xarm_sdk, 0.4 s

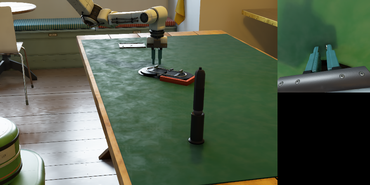R 796 4 24, 0 0 -100, 98 -19 0, 19. Base. Camera 336 -1912 578, 18 92 -34, 98 -19 0
arm.set_servo_cartesian([796.4, 4.5, 23.8, -180.0, -0.1, 78.8])
arm.set_gripper_position(172)
base.move(0.0, 0.0, 0.0)

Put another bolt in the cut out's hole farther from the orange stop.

arm.set_servo_cartesian([792.8, 4.6, 18.3, -179.9, -0.1, 79.9])
